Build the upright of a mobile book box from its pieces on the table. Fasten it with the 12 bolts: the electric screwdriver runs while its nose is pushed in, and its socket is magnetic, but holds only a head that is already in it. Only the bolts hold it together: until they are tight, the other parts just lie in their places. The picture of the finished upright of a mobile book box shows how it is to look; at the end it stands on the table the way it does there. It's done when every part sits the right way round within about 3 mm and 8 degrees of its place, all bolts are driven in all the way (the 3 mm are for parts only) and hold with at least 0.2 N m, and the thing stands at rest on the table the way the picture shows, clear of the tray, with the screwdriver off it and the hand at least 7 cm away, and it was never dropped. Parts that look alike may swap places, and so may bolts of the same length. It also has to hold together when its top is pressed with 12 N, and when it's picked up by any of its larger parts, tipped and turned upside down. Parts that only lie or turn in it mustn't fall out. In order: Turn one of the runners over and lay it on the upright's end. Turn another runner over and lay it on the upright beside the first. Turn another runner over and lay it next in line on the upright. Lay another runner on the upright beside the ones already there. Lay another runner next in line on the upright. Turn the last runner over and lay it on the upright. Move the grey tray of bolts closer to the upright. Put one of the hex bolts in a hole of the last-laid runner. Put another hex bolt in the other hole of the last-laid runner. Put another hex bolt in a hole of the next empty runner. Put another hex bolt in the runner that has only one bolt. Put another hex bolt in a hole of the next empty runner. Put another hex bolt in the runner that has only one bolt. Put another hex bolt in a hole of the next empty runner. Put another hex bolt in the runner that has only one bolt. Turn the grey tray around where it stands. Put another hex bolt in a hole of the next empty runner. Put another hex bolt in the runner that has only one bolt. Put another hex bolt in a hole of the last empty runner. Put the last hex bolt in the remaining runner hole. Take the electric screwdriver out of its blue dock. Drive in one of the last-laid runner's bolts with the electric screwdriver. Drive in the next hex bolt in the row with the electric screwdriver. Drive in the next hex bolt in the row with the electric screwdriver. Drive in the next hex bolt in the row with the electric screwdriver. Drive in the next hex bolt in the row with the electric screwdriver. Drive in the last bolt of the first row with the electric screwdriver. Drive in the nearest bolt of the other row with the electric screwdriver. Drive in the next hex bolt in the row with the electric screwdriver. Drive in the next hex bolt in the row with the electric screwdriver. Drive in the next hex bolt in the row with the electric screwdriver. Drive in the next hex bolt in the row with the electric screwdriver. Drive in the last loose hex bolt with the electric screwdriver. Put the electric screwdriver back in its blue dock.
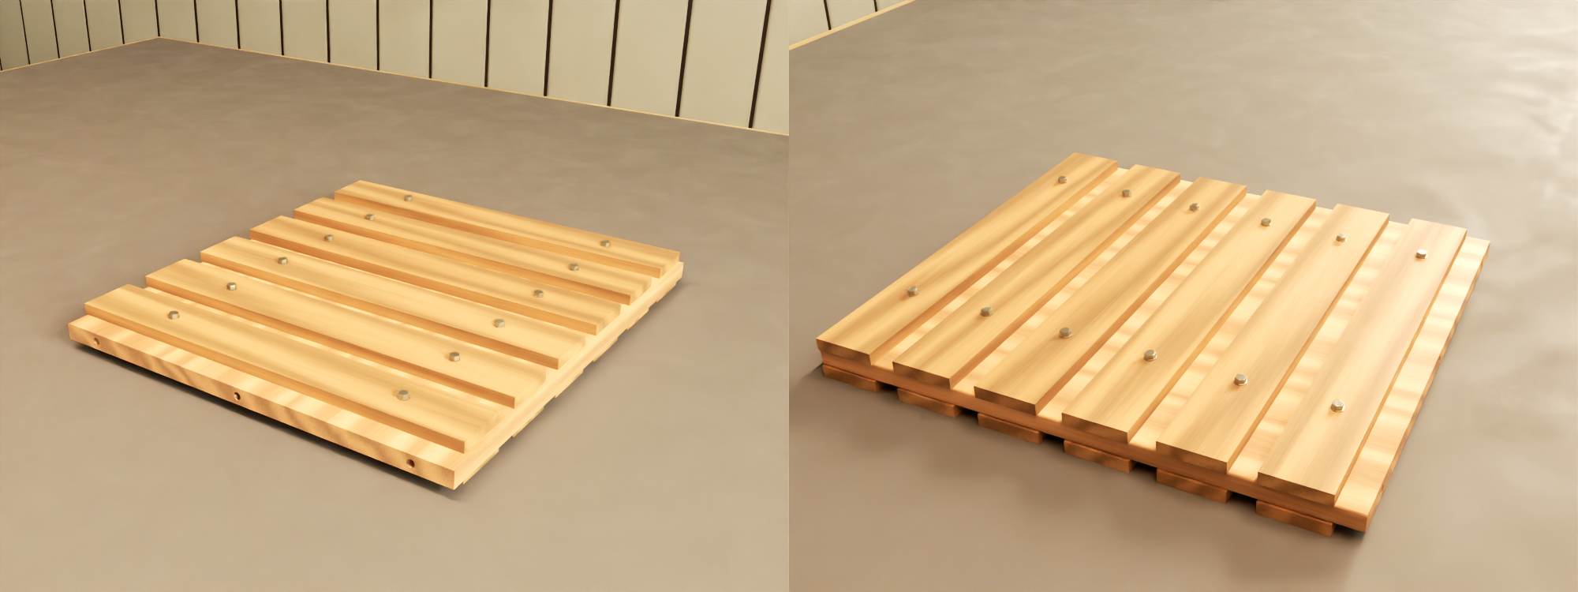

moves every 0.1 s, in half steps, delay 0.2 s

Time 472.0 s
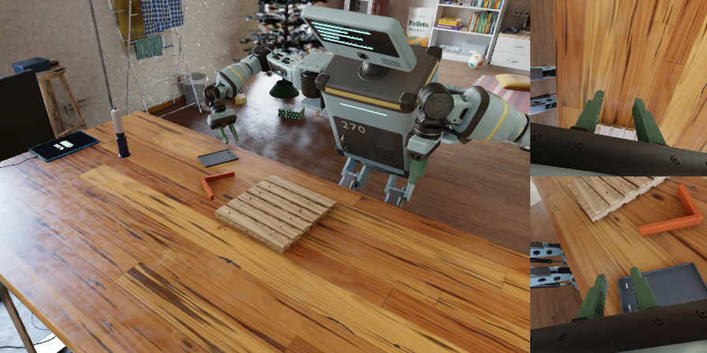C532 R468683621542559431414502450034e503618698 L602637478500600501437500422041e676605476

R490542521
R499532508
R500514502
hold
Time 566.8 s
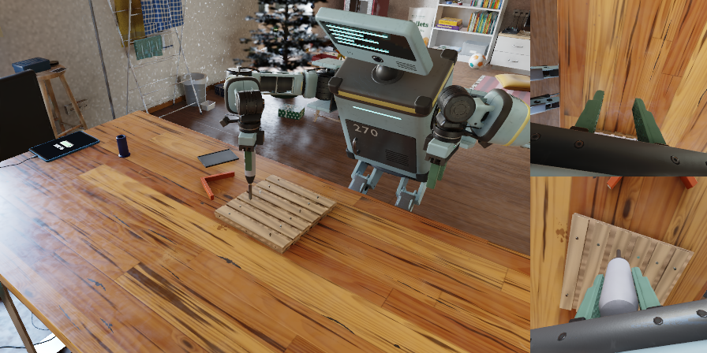C532 R490661534500600500515500599037e477616609 L612637473500600501437500422041e686605471

hold
hold
hold
hold
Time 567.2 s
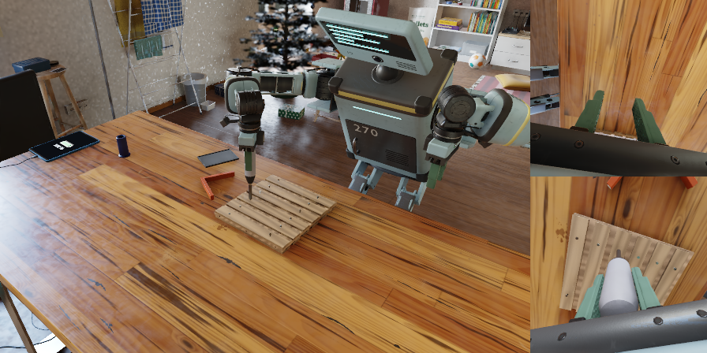C532 R490661534500600500515500599037e477616609 L612637473500600501437500422041e686605471

hold
hold
R500514500
hold
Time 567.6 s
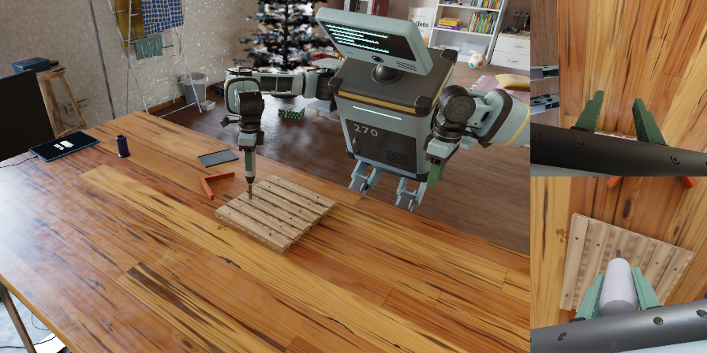C532 R490661534500600500515500599037e477616609 L612637473500600501437500422041e686605471

hold
hold
hold
hold
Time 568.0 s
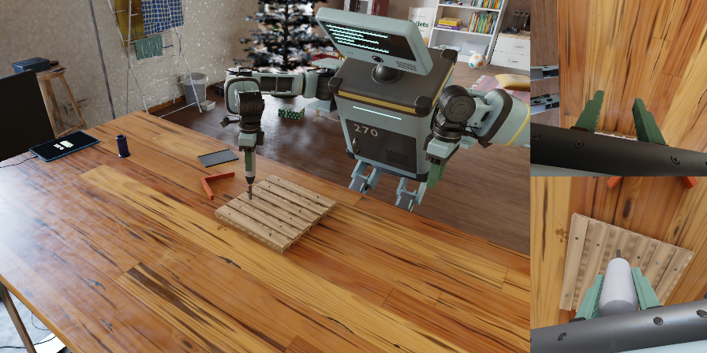C532 R490661534500600500515500599037e477616609 L612637473500600501437500422041e686605471

hold
R500514500
hold
hold
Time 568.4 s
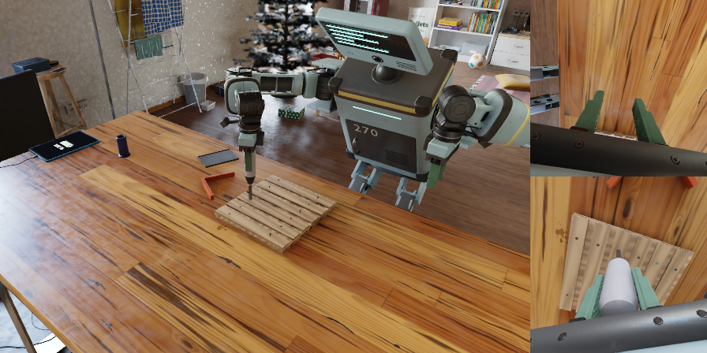C532 R490662534500600500515500599037e477616609 L612637473500600501437500422041e686605471

hold
hold
hold
hold
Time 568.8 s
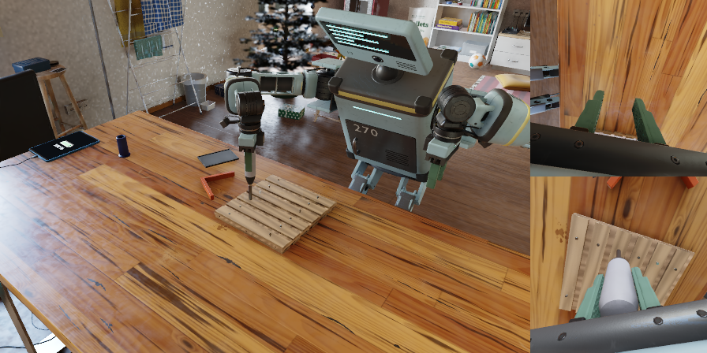C532 R490662534500600500515500599037e477616609 L612637473500600501437500422041e686605471

R500514500
hold
hold
hold
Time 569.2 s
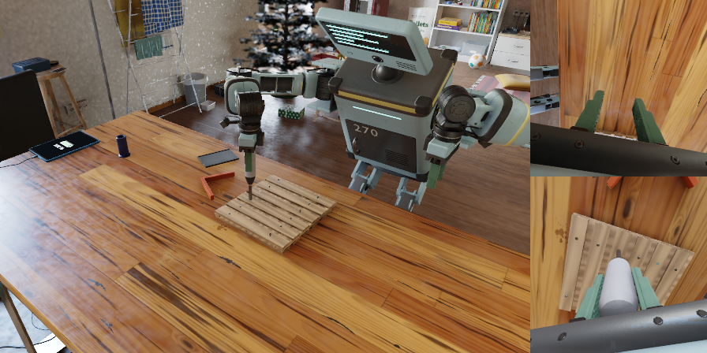C532 R490662534500600500515500599037e477617609 L612637473500600501437500422041e686605471

hold
hold
hold
hold
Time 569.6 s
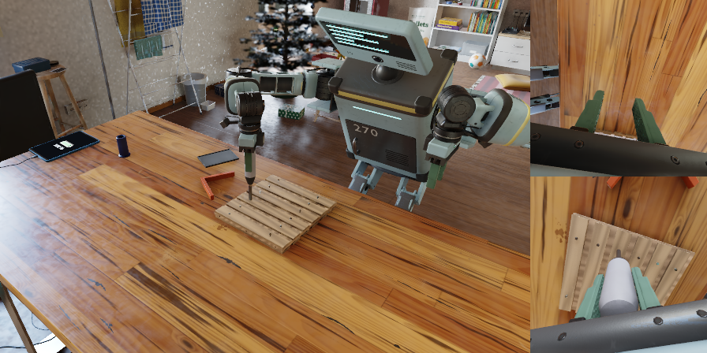C532 R490662534500600500515500599037e477617609 L612637473500600501437500422041e686605471

hold
R500512500
hold
hold
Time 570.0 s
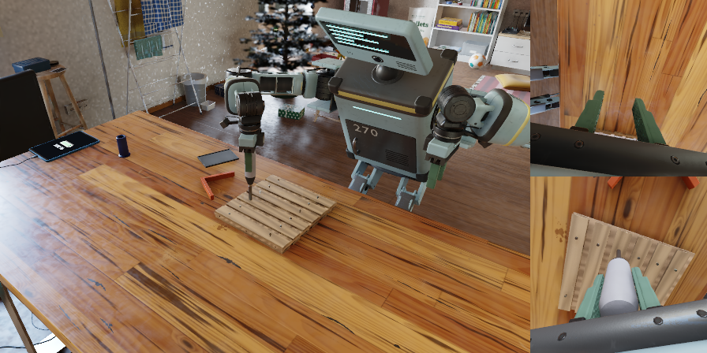C532 R490662534500600500515500599037e477617609 L612637473500600501437500422041e686605471

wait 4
R500510500
R500494502
R503474505
R516470521
R531470538
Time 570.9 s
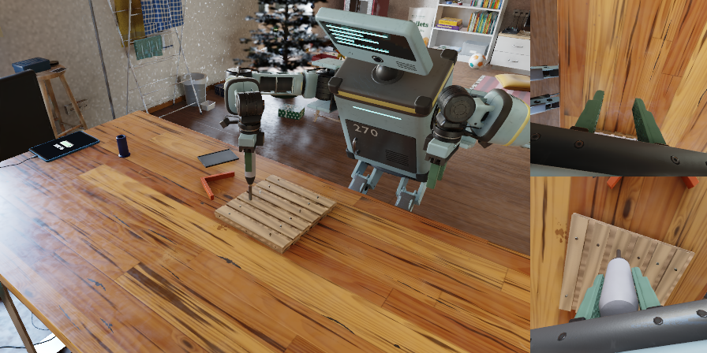C532 R490661534500600500515500599037e477616610 L612637473500600501437500422041e686605471

R535482543
R530492536
R518502524
R510508512500498498500
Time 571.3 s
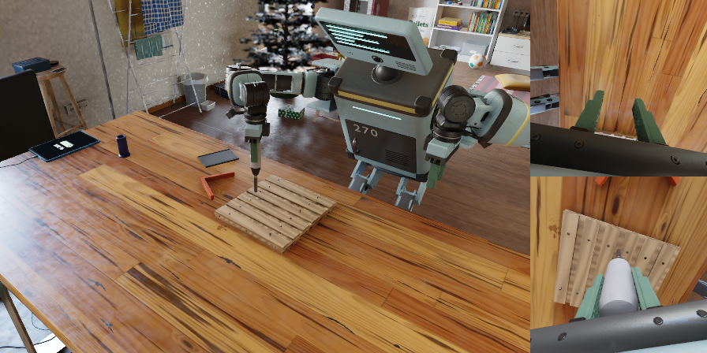C532 R496656542500600500515500599037e477615616 L612637473500600501437500422041e686605471

hold
R502500500500500500500
R500498500
hold
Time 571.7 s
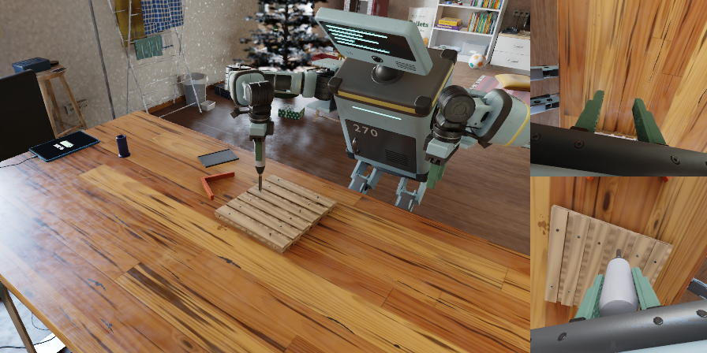C532 R498658544501600500514500599037e476616617 L612637473500600501437500422041e686605471

hold
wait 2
R500500500
R500504500
R502506500
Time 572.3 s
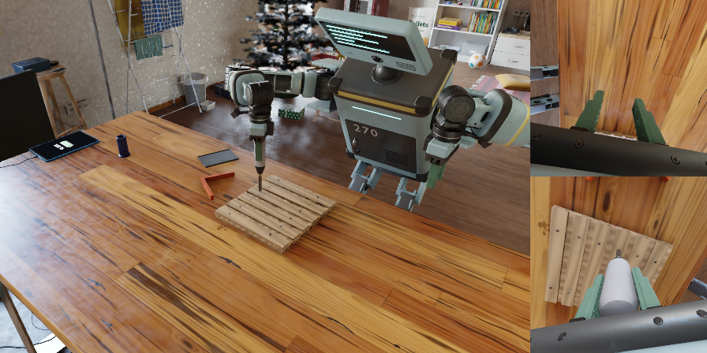C532 R498658544501600500514500599037e476616617 L612637473500600501437500422041e686605471

R502504500
R500504500
R500504500
R500498500
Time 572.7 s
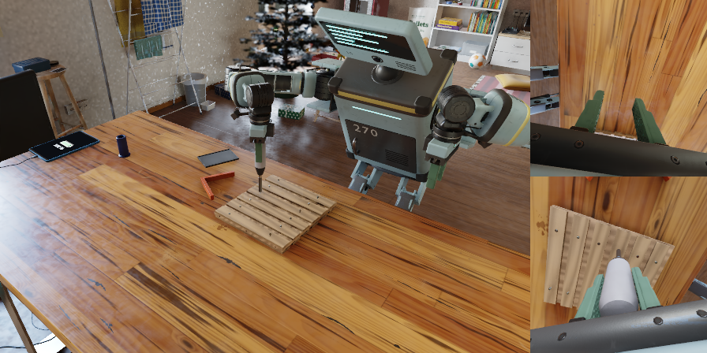C532 R498659544500600500515500599037e476616617 L612637473500600501437500422041e686605471

hold
hold
hold
hold
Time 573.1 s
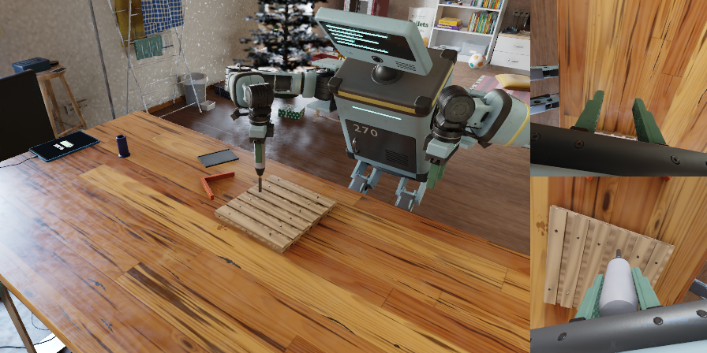C532 R498659544501600500514500599037e476616617 L612637473500600501437500422041e686605471

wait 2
R502500500
R502506500
R500510500
R500512500
R500512500
R500510500
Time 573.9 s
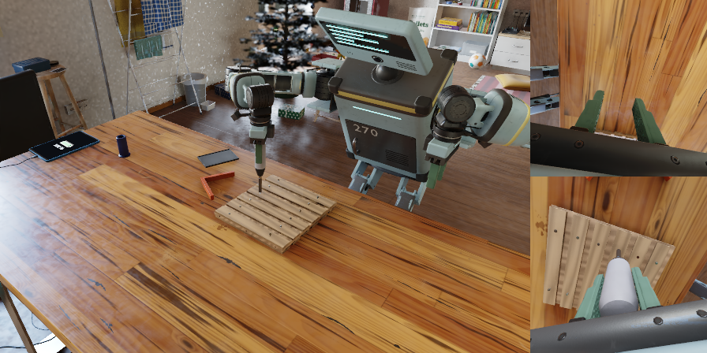C532 R498660544500600500514500599037e476617617 L612637473500600501437500422041e686605471

R500510500
R500512500
hold
hold
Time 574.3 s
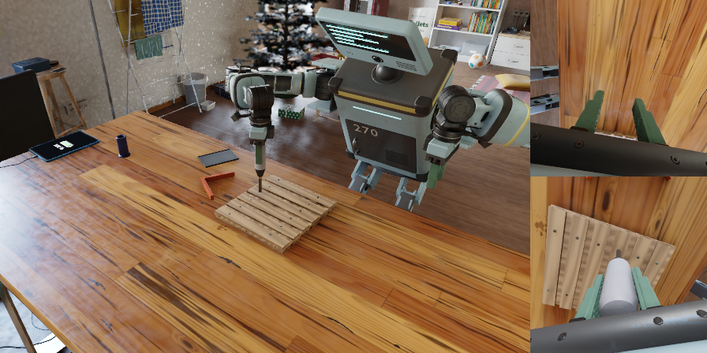C532 R498661544500600500515500599037e476617617 L612637473500600501437500422041e686605471

R500512500
hold
hold
R500512500
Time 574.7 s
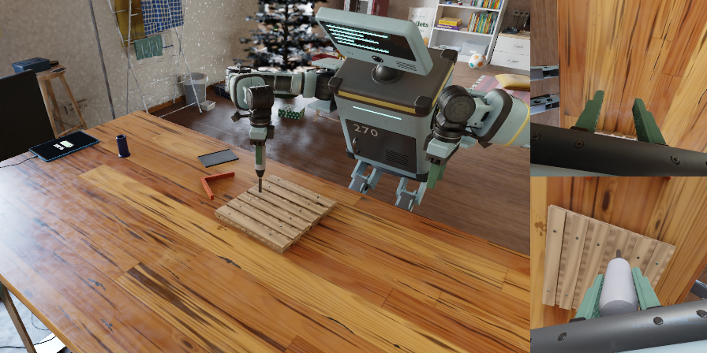C532 R498661544500600500514500599037e476617617 L612637473500600501437500422041e686605471

hold
hold
R500512500
hold
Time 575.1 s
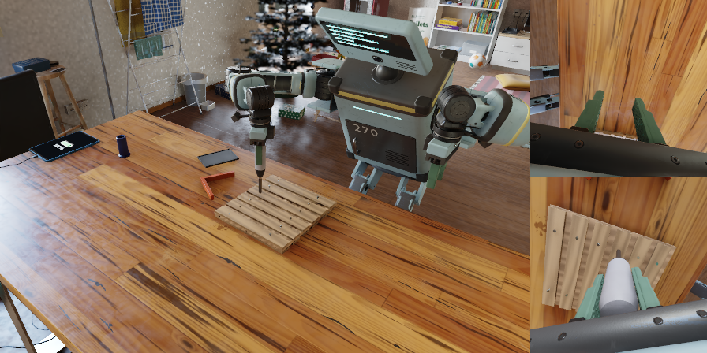C532 R498661544500600500514500599037e476617617 L612637473500600501437500422041e686605471

R500512500
hold
R500512500
hold
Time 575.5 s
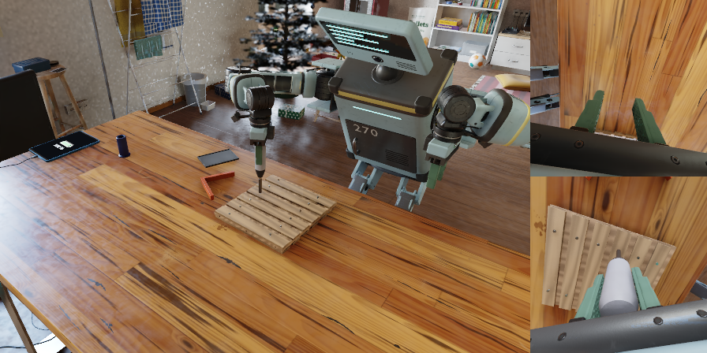C532 R498661544500600500514500599037e476617617 L612637473500600501437500422041e686605471

R500512502
hold
R500512500
hold
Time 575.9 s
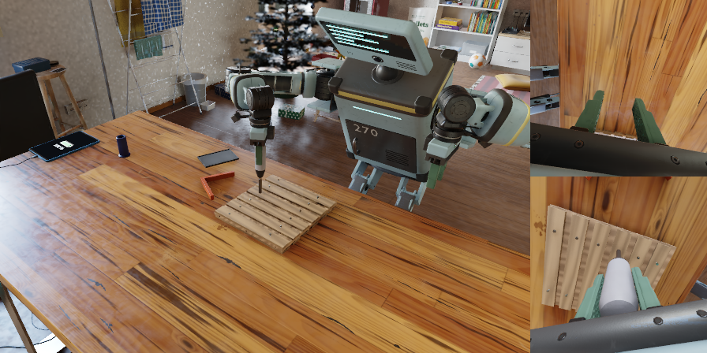C532 R498661544500600500515500599037e476617617 L612637473500600501437500422041e686605471

R500514500
hold
R500512500
hold
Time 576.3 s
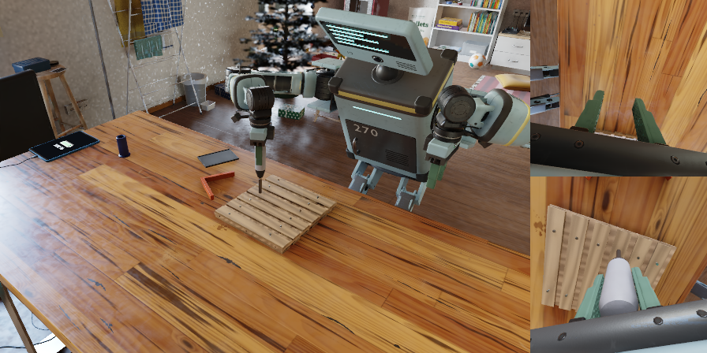C532 R498662544500600500514500599037e476617617 L612637473500600501437500422041e686605471

hold
R500512500
hold
R500512500
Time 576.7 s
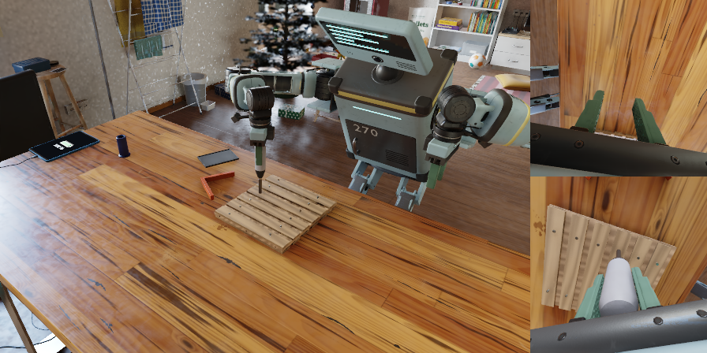C532 R498662544500600500515500599037e476618617 L612637473500600501437500422041e686605471

hold
R500514500
hold
R500512500
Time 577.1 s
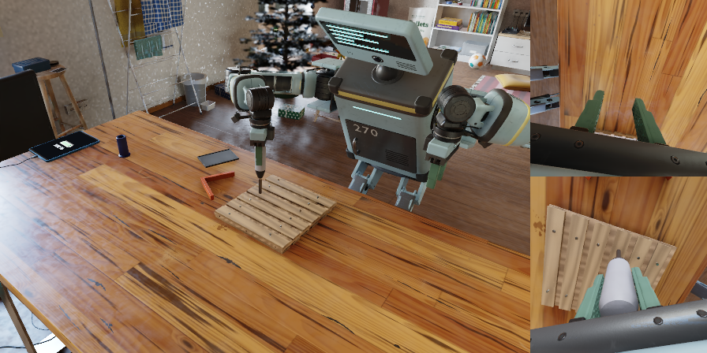C532 R498662544500600500515500599037e476618617 L612637473500600501437500422041e686605471

hold
hold
R500512500
hold
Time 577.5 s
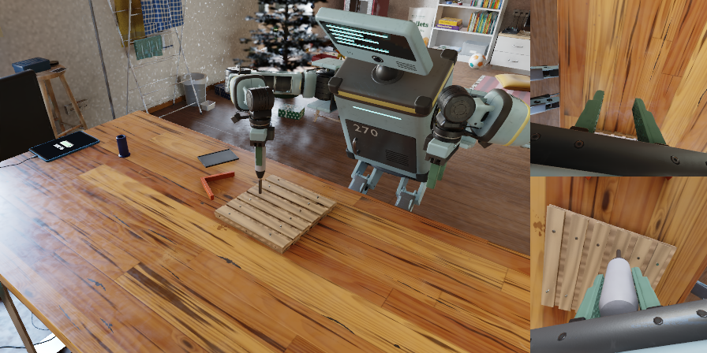C532 R498662544500600500514500599037e476618617 L612637473500600501437500422041e686605471

R500512500
hold
hold
hold
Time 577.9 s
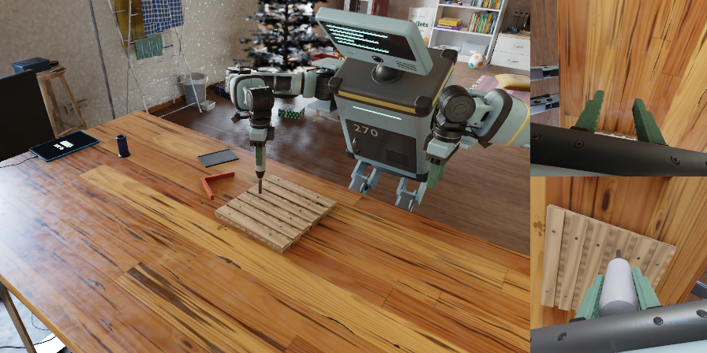C532 R498662544500600500514500599037e476618617 L612637473500600501437500422041e686605471

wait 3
R500508500
R502490500
R505472505
R518470522
R531474540500500500500
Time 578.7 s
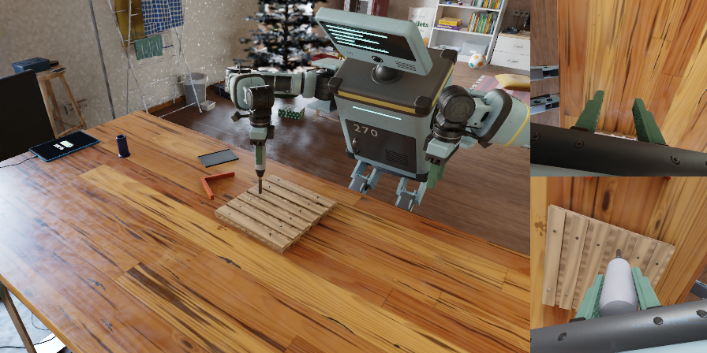C532 R499660544500600500514500599037e476617617 L612637473500600501437501422041e686605471

R535486543
R530494536
R518502522
R508508512
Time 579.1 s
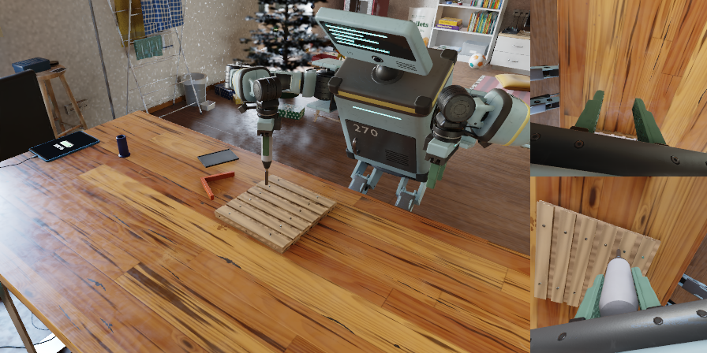C532 R505657552500600500514500599037e476616623 L612637473500600501437500422041e686605471

hold
R502500500
hold
hold
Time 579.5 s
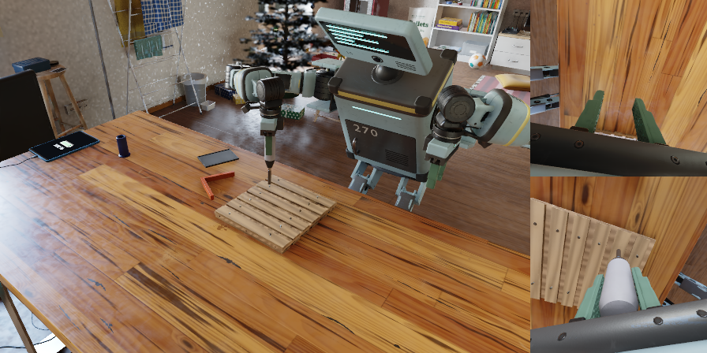C532 R506658554500600500515500599037e476617624 L612637473500600501437500422041e686605471

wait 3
R500500500
R500504500
R500506502
R500504502
R500502500
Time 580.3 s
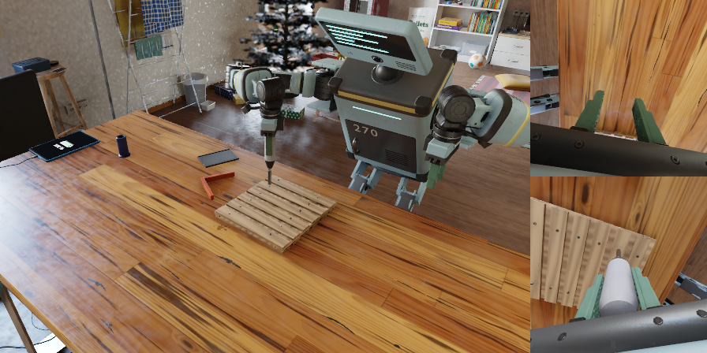C532 R506659554500600500514500599037e476617624 L612637473500600501437500422041e686605471

R500504500
R500498500
hold
hold
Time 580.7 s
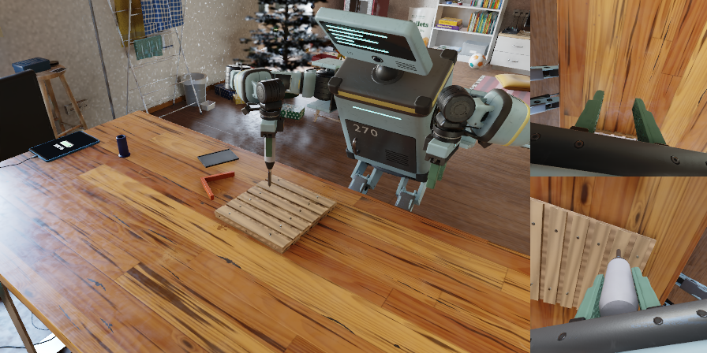C532 R506659554500600500514500599037e476617624 L612637473500600501437500422041e686605471

hold
hold
hold
hold
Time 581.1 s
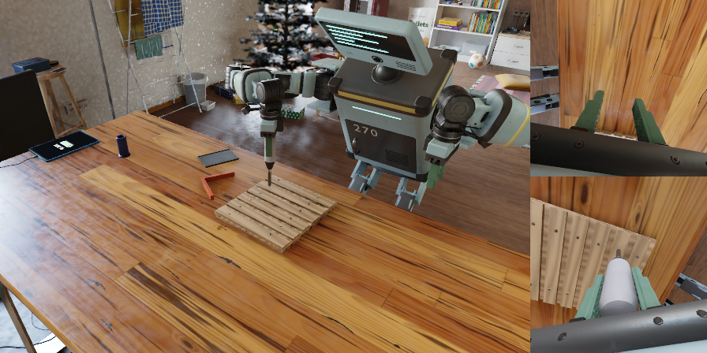C532 R506659554500600500514500599037e476617624 L612637473500600501437500422041e686605471

R500502500
R500506500
R500510500
hold
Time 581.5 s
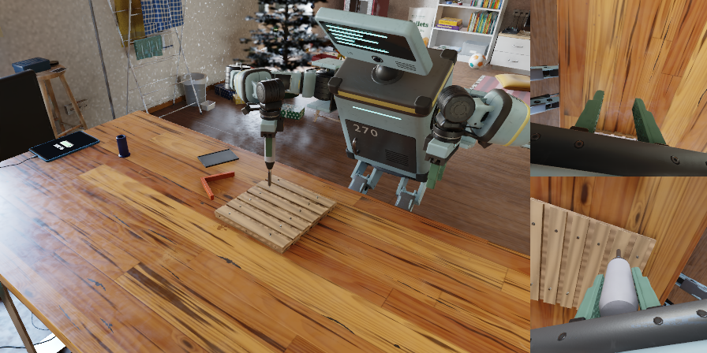C532 R506659554500600500514500599037e476617624 L612637473500600501437500422041e686605471

R500508500
R500508500
R500510500
hold
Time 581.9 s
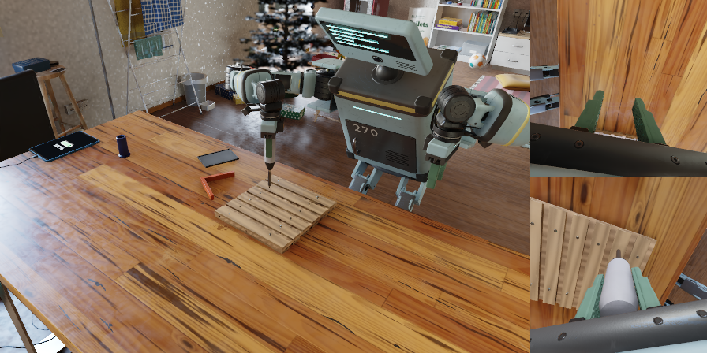C532 R506660554500600500514500599037e476618624 L612637473500600501437500422041e686605471

R500510500
R500512500
R500508500
hold
